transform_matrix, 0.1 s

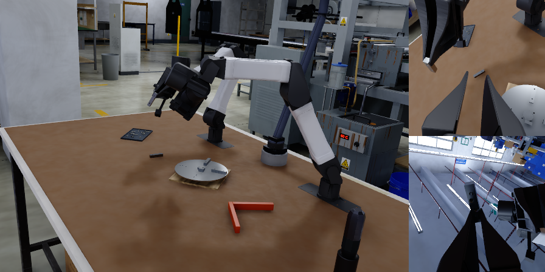R 422 -188 255, 74 67 9, -55 68 -48, 10. L 361 -75 268, -23 -83 -50, -67 51 -54, 24. Camera 1032 922 531, -57 -76 -31, -81 58 6
right matrix: 0.378 -0.555 0.741 0.422 -0.309 0.679 0.666 -0.188 -0.873 -0.480 0.085 0.255; gripper: 0.010
left matrix: -0.709 -0.668 -0.227 0.361 -0.214 0.510 -0.833 -0.075 0.672 -0.542 -0.504 0.268; gripper: 0.024

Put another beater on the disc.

right matrix: 0.478 -0.598 0.644 0.390 -0.230 0.622 0.749 -0.158 -0.848 -0.506 0.160 0.265; gripper: 0.000
